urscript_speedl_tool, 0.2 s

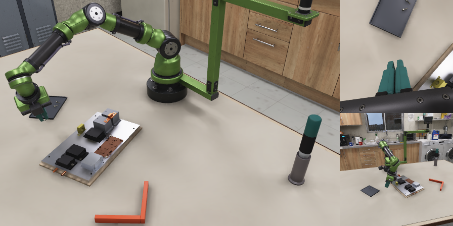R -436 677 912, -3 91 41, 88 -17 44, 6. Camera 757, 0 59 81, 100 0 0

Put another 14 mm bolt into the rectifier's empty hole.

speedl(in_tool([-0.132, -0.007, -0.059, 0.11, -0.51, -0.52]), a=5)
rq_move(255)
